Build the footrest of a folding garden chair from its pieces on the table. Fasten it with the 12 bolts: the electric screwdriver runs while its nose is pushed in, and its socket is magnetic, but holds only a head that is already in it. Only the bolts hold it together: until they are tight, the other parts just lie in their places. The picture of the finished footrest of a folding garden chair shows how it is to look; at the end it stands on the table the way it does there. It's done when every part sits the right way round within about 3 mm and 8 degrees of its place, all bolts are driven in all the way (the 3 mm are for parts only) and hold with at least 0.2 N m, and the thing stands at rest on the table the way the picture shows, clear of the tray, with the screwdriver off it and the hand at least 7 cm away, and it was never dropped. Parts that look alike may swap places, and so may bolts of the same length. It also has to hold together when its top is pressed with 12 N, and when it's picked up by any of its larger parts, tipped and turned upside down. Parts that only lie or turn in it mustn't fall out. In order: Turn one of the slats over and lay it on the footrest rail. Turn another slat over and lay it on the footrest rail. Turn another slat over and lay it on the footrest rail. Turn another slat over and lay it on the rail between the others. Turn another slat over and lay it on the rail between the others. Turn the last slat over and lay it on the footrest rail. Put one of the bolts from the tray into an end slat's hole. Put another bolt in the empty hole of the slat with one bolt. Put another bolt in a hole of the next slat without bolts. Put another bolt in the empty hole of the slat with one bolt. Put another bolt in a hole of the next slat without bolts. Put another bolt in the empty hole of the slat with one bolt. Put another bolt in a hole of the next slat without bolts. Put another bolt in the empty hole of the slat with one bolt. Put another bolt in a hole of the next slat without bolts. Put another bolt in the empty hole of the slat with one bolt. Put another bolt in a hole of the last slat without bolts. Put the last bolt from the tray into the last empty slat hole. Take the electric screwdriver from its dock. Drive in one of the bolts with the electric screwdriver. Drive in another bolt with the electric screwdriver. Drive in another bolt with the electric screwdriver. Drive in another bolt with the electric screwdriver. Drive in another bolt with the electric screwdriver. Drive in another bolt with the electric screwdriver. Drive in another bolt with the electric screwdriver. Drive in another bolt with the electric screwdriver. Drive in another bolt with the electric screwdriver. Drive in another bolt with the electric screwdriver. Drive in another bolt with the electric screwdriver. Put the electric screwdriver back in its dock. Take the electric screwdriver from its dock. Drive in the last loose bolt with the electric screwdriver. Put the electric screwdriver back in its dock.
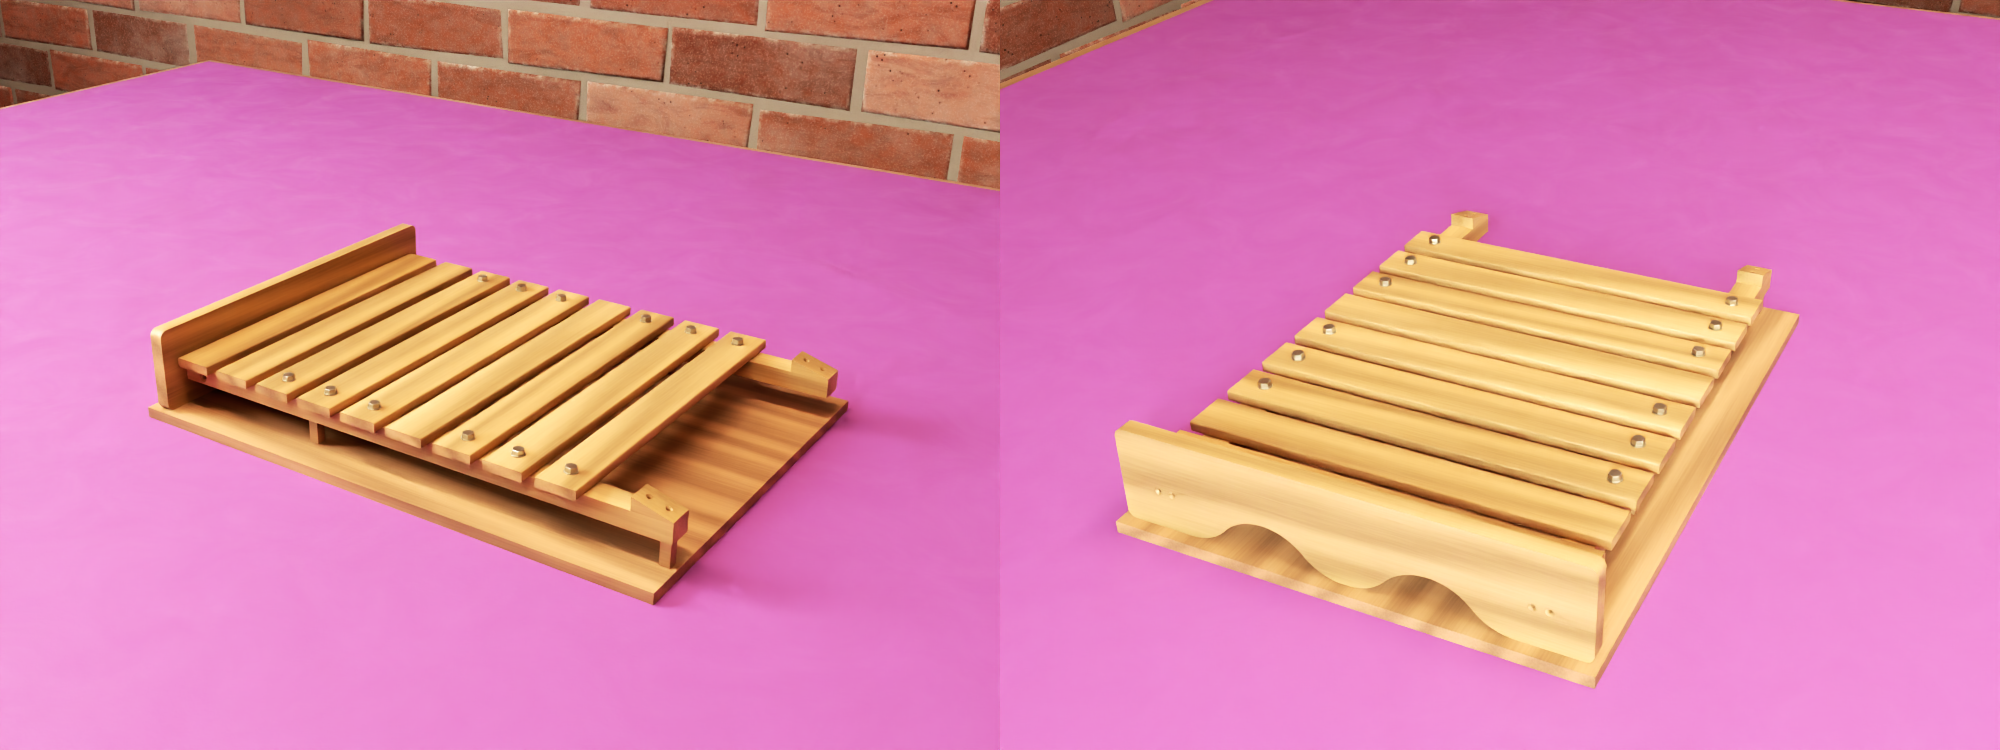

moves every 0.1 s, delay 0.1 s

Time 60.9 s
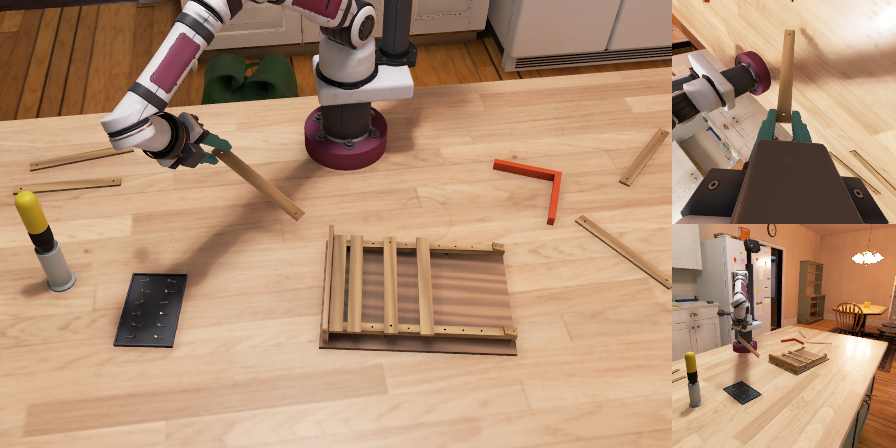C548 R452702477533572561427560468021

R505492513510499516500
R507492511509499517500
R510493508508499517500
R511494505508500517500
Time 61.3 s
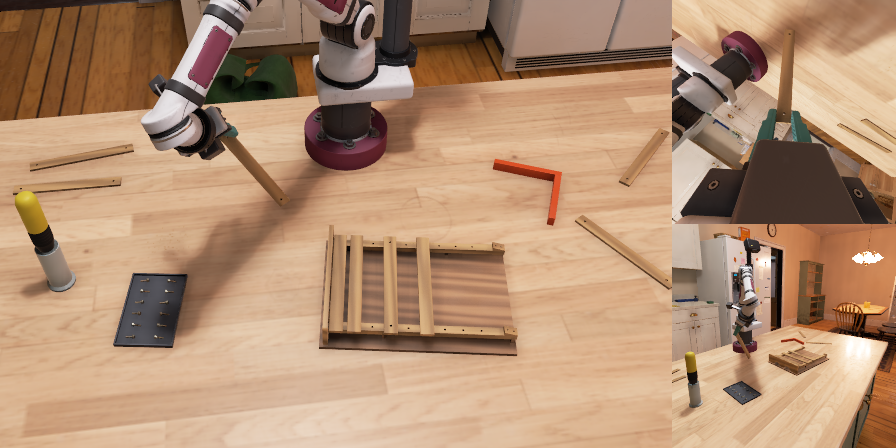C548 R454698482514569571414544474021

R512495503507501517500
R513496500505501517500
R514498497504501517500
R514501494503501516500
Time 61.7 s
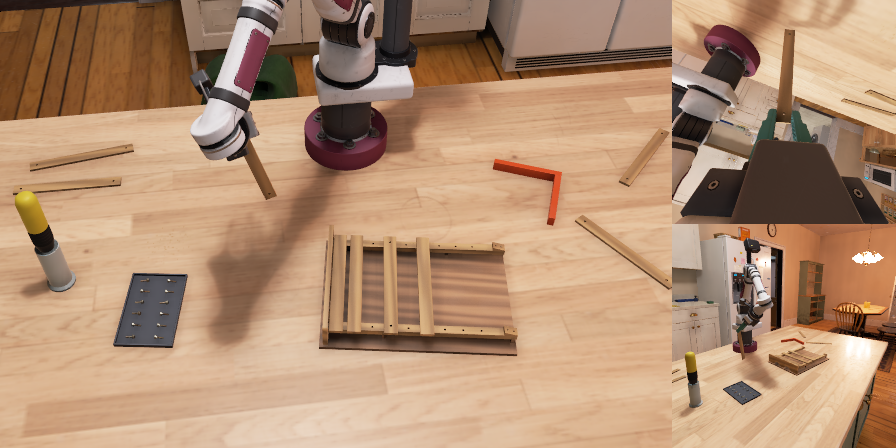C548 R459696483496564577405522477021

R513504491502501514500
R512506487502501511500
R510508484501501508500
R508509483500500504500
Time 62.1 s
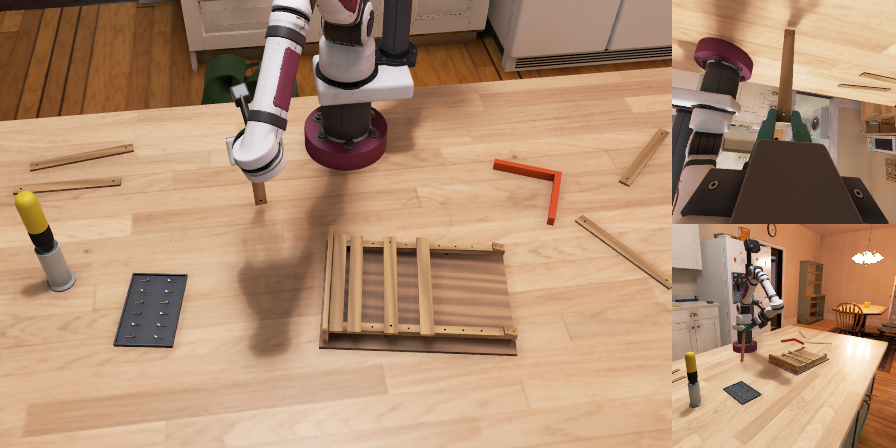C548 R465698478485559579402503479021

R506508484
R504506484
R503505483
R504505478
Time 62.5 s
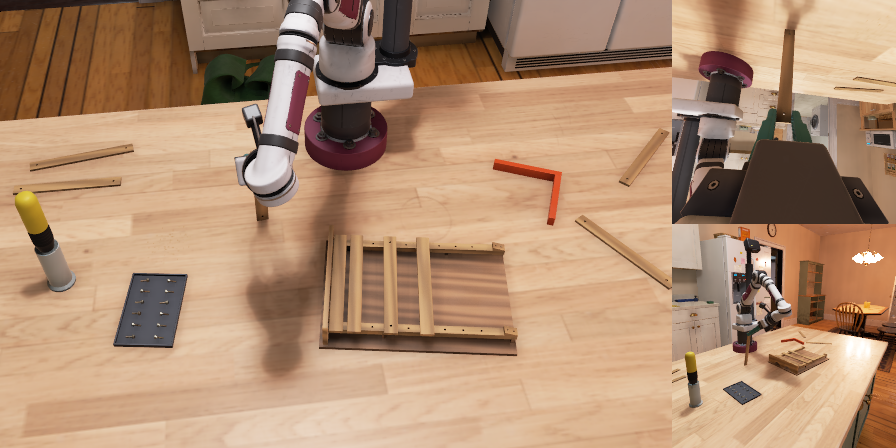C548 R467701471483558580402501479021

R506506471500500500500
R507510466498500500500
R508513465494500499500
R507516465490500498500
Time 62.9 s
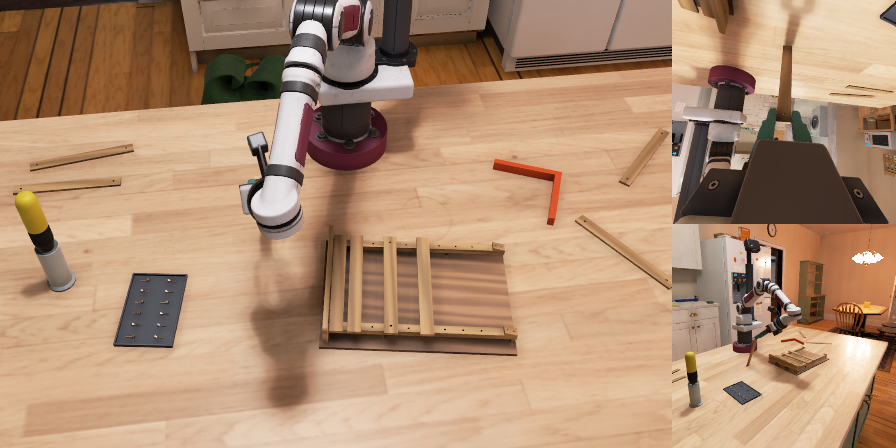C548 R470704458483559579402501479022

R507518463485500497500
R507521464482500496500
R507523465481499495500
R507525468481499495500
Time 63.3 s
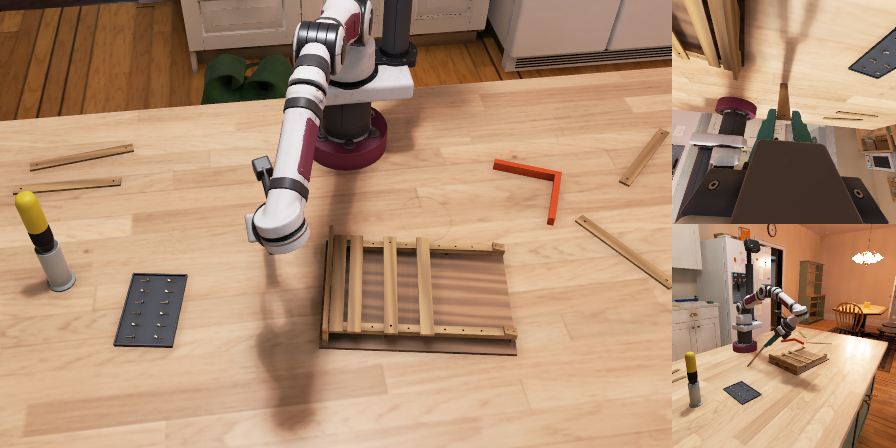C548 R473713443486575565402500479022

R506527472480500495500
R505528475479500495500
R504530478479500496500
R503531481480501496500
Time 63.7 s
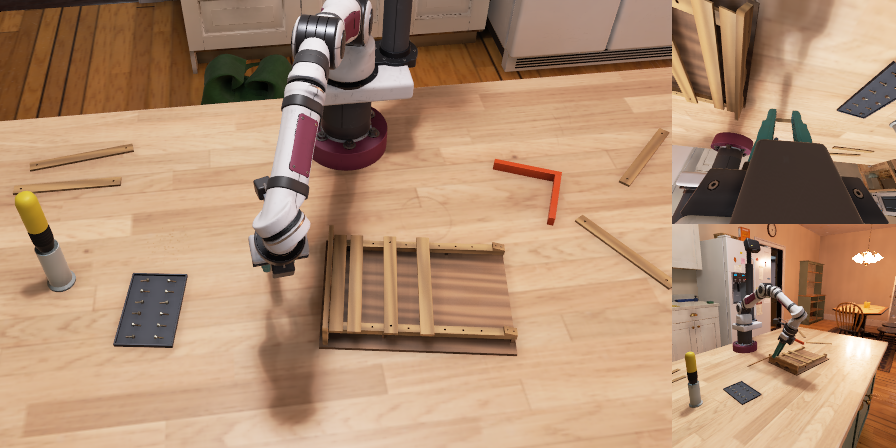C548 R476725431491590542402500478022

R502531485481501495500
R501530489482500496500
R501526492484500497500
R501522495487500497500
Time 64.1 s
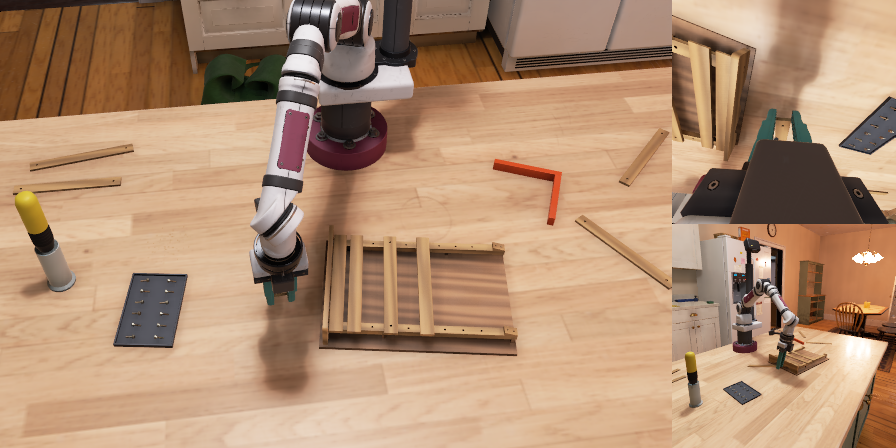C548 R477738425496598518402500479022

R500518497489500497500
R500514498492500498500
R500511499494500499500
R500508500495500499500
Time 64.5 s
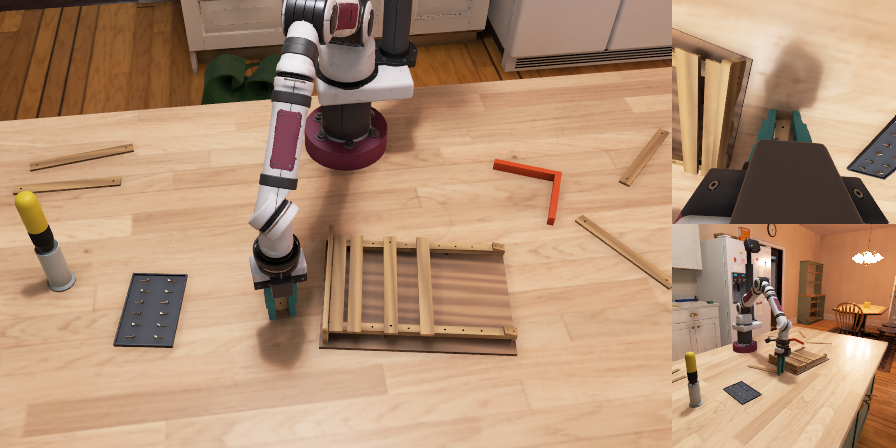C548 R477746424499600504402500479021

R500506501496500499500
R500504500498500500512
R500501500499500500500
R500500500
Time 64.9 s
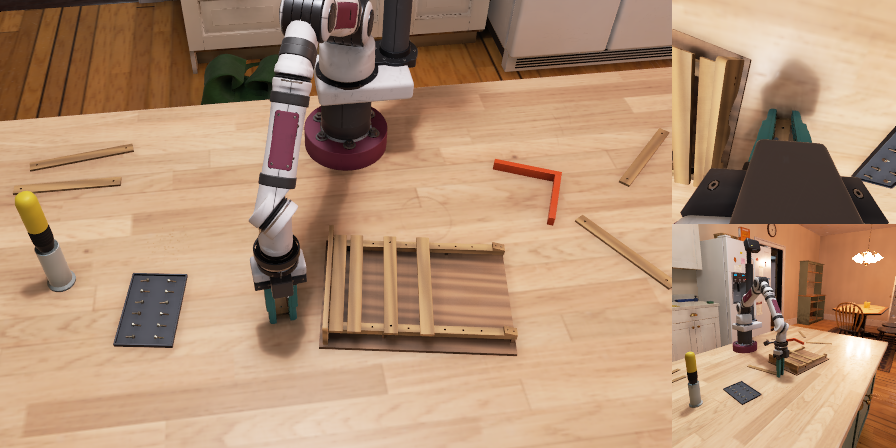C548 R477748424500600499402500479022

hold
hold
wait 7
R500498500
R500494500
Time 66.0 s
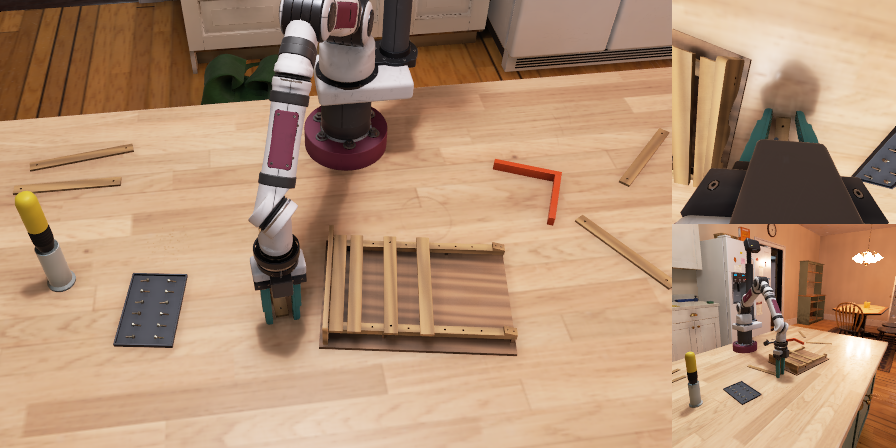C548 R477748424500600499402500479033

R500489502
R499482504
R497481508
R496485516
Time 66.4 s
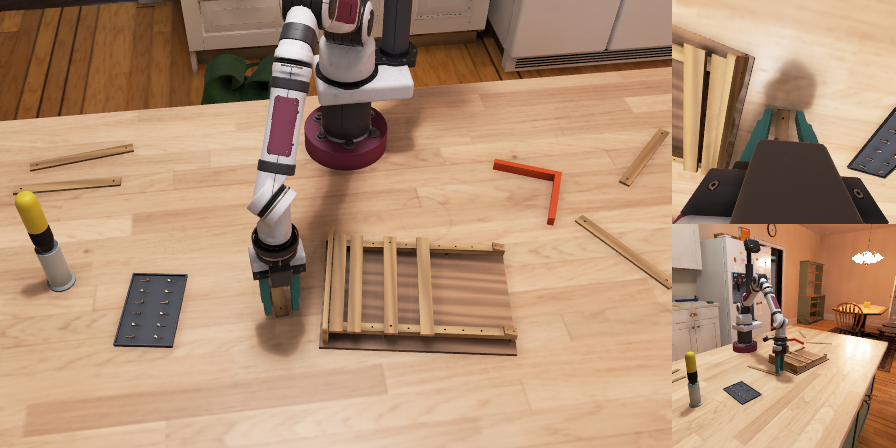C548 R476742425500600498402500479033

R494490525
R491493533
R491495536
R492496535
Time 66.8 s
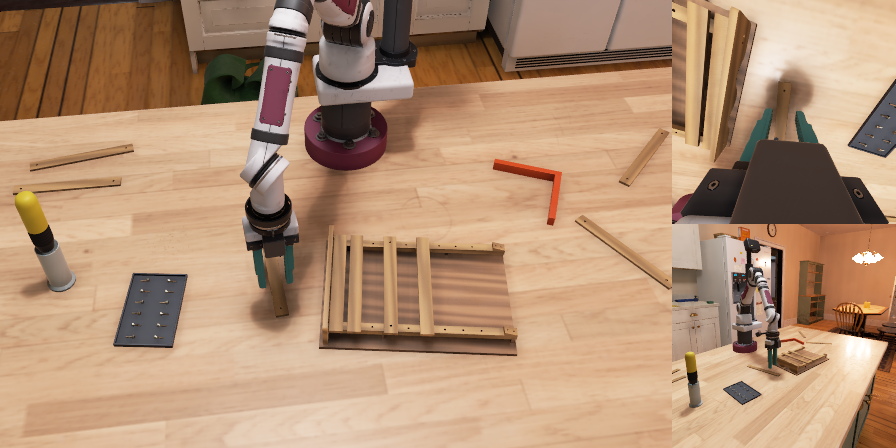C548 R474738437500600498402500479033

R494500531
R495506525
R497512517
R498516510
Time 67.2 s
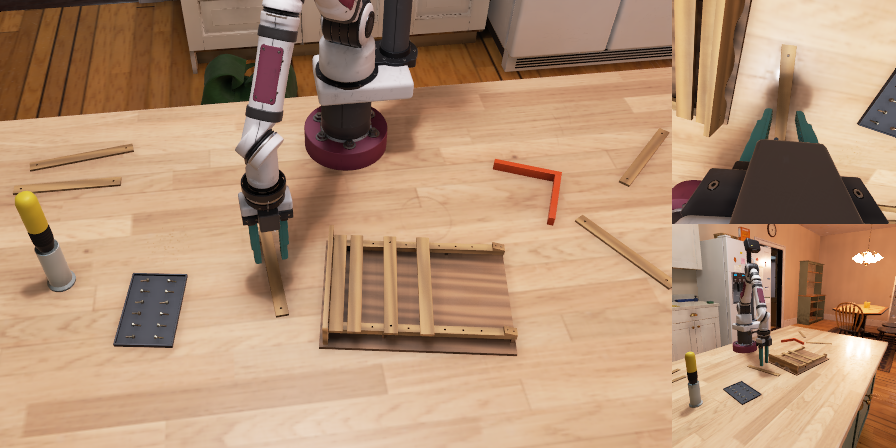C548 R471739449500600498402500479033

R499514505
R500510502
R501506501
hold
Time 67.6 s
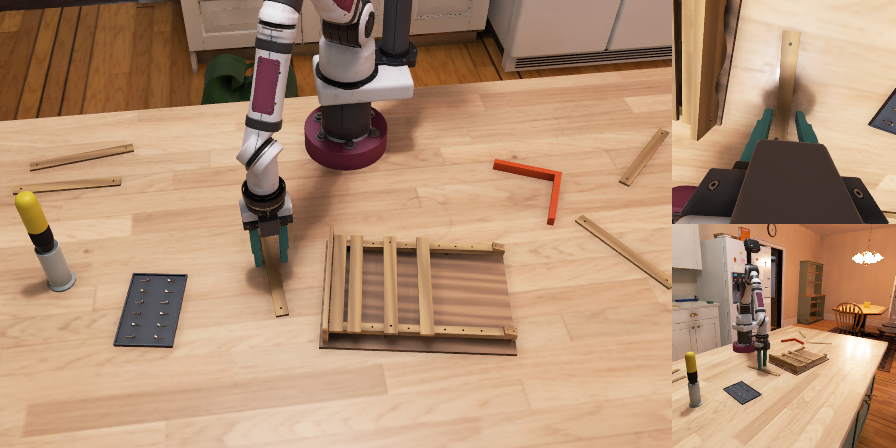C548 R471745451500600499402500479033

hold
R500500500
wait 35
R500501500
R500504500
R500506501500501500500
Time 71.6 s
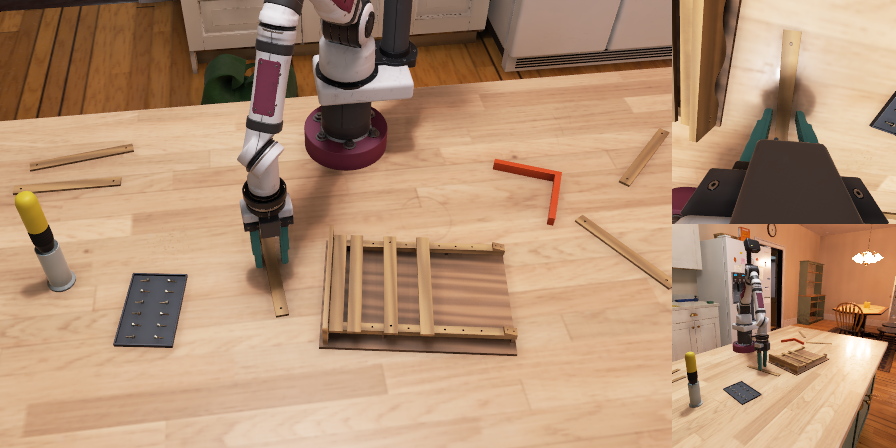C548 R471745451500600499402500479033

R500506501
R500506500
R500505500
R500503500500500500497
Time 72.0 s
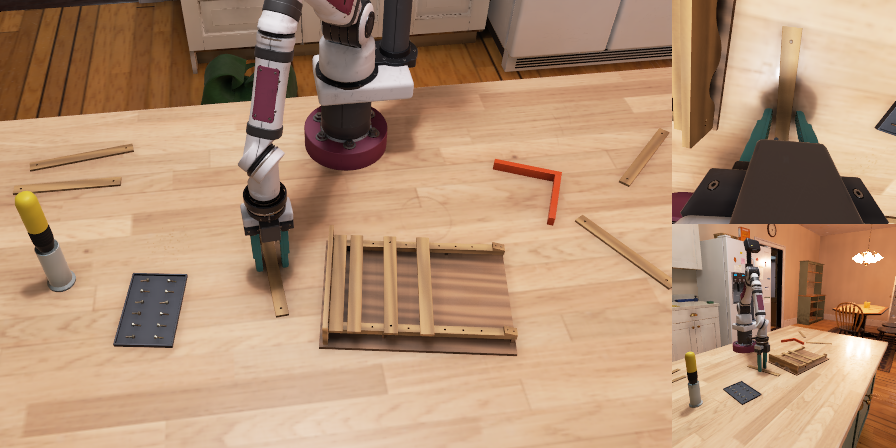C548 R471748452500600499402500479033

R500501500500500500496
R500500500500500500508
R500500500500500500497
hold
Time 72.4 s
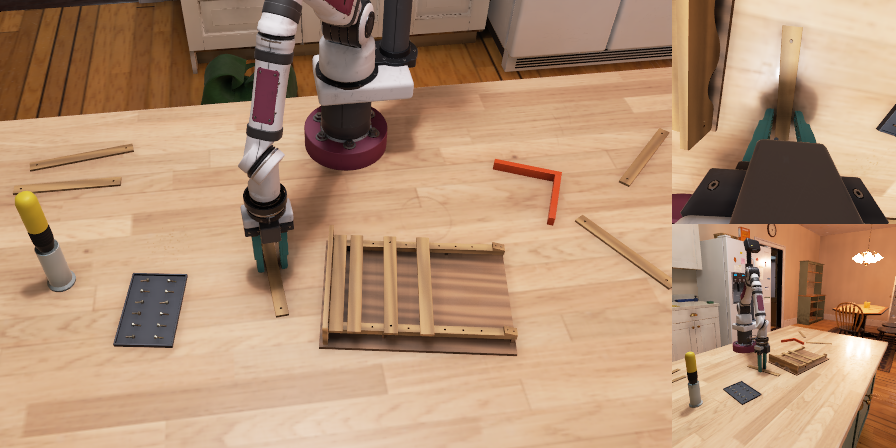C548 R471748452500600499402500479029

hold
R500500500500500500497
hold
R500500500500500500497
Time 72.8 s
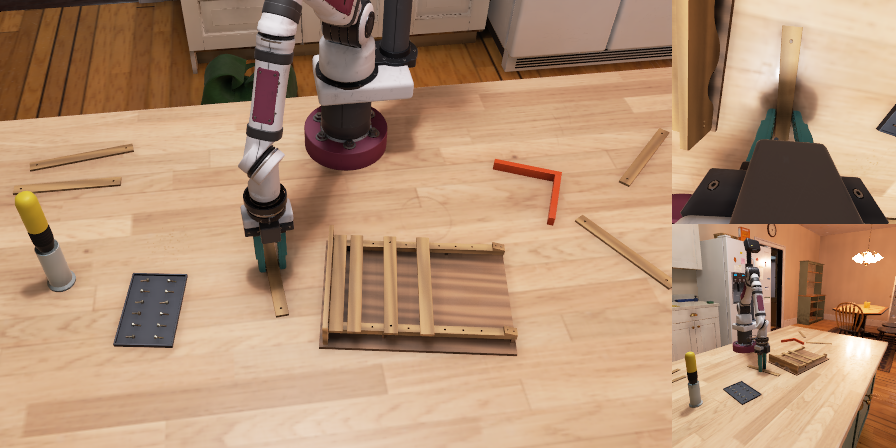C548 R471748452500600499402500479024

hold
R500500500500500500497
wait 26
R500498500
R500495500
R501490500
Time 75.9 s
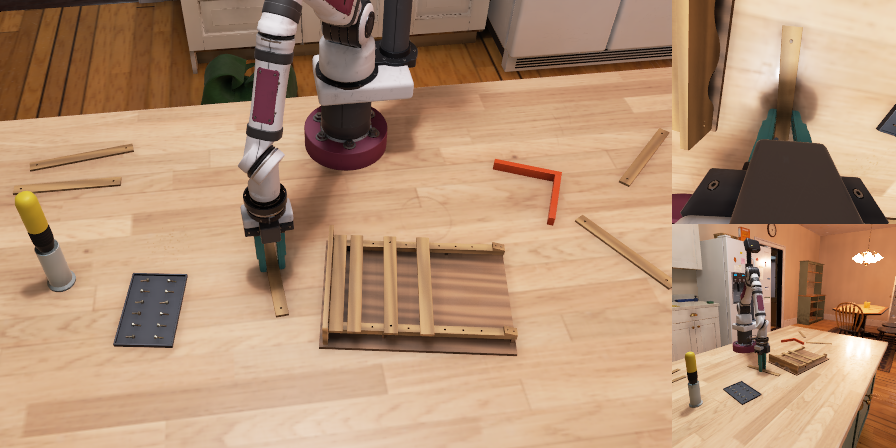C548 R471748452500600499402500479021

R502483500
R506477499500501500500
R513472497500502500500
R522471495500502500500
